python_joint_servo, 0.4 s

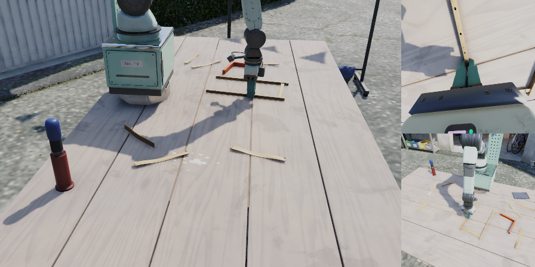R joints -8 57 0 114 -2 10 19, 413 28 14, 0 0 -100, 15 99 0, 8. Camera 402 -1425 634, -11 87 -48, 99 13 0
arm.servo_j([-0.140, 0.987, 0.004, 1.984, -0.037, 0.172, 0.328])
arm.gripper.move(0.008)

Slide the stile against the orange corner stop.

arm.servo_j([-0.145, 1.003, 0.040, 1.910, -0.144, 0.226, 0.198])
arm.gripper.move(0.000)
